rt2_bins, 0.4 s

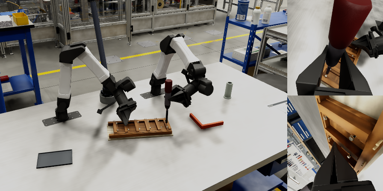R 326 -61 44, 81 6 -58, -58 12 -81, 0. L 435 113 201, 2 -93 -38, -100 -1 -1, 29. Camera 1417 -640 873, -75 47 -48, 52 85 2

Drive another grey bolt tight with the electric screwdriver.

0 128 128 128 128 128 128 255 128 128 127 128 128 128 190
